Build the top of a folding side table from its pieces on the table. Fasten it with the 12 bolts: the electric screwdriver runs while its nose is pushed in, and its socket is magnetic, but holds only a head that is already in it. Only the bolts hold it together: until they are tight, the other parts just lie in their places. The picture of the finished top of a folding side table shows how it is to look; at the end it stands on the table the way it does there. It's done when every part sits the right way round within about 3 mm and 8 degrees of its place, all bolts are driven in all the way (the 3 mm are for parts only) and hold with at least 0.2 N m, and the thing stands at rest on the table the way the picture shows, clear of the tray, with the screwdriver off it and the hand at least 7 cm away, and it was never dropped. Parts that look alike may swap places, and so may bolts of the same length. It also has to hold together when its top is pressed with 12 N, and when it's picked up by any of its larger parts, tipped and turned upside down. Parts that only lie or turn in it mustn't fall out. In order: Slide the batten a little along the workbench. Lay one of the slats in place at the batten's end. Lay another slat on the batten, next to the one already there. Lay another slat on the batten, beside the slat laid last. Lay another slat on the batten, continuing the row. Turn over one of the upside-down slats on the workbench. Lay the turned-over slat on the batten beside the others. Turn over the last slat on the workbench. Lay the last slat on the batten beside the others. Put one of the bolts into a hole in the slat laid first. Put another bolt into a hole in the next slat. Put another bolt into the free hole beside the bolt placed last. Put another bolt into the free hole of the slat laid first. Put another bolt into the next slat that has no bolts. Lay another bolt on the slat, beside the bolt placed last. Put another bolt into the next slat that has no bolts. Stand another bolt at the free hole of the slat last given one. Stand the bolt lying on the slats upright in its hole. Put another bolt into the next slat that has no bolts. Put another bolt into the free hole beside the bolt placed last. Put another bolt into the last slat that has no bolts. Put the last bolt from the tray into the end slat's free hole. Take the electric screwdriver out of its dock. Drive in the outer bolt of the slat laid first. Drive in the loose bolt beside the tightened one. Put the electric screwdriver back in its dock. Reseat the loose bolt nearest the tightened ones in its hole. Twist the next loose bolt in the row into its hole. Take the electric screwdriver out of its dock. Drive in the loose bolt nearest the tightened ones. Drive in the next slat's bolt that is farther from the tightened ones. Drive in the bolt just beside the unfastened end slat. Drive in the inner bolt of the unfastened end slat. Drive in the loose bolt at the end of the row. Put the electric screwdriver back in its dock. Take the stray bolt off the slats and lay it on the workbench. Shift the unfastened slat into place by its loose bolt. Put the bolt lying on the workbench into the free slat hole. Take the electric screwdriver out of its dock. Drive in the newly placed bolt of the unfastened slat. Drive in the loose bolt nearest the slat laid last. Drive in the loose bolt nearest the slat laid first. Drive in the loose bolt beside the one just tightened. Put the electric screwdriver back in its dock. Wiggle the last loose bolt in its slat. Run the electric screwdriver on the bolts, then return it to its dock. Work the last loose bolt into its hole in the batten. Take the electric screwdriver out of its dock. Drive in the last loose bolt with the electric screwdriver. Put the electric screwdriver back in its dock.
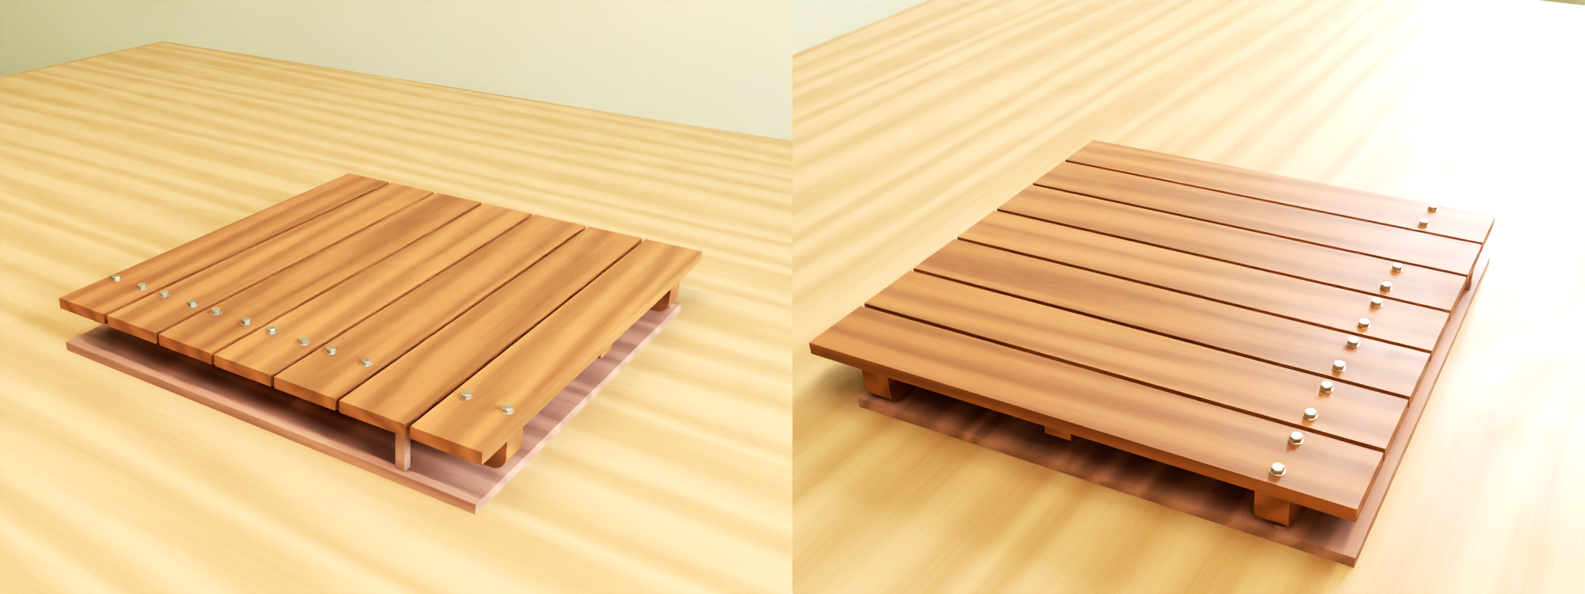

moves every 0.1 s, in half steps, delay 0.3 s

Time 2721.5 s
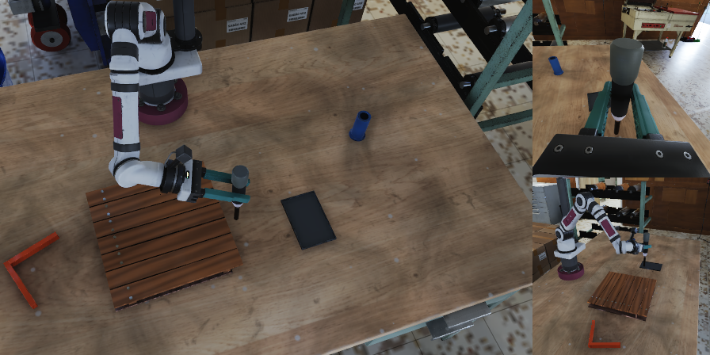C558 R519739391595530504505500400029

R595490554500476500500
R592492559500476500500
R591492563500478498500
R587494568500478498500
R584494570500478498500
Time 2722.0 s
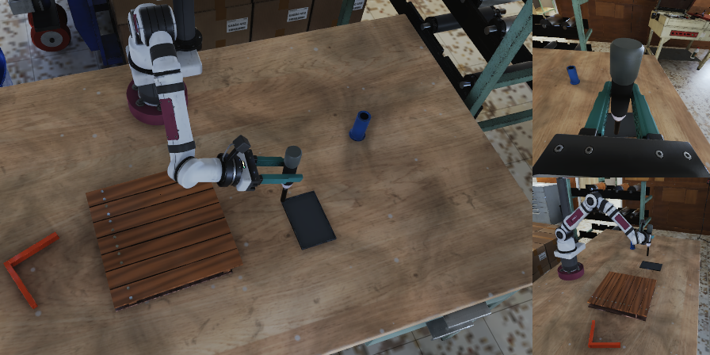C558 R546737405592530525527500404029

R581496575500478500500
R577496578500478500500
R573496580500480498500
R570496585500480498500
R569496587502478500500
